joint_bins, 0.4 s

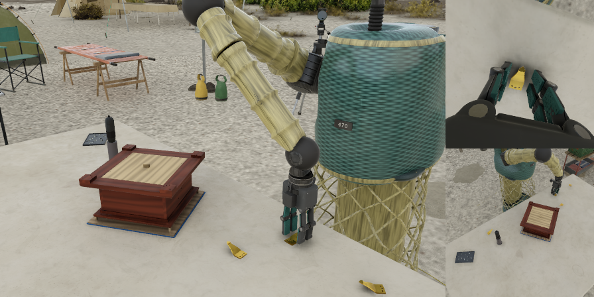R joints 121 10 45 125 -80 -43 -73, 514 46 28, 0 0 -100, 16 99 0, 42. Torso joints 573. Base. Camera 1361 551 661, -68 -63 -37, -67 74 -1

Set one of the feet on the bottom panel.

126 126 125 127 123 131 131 83 128 128 128 128
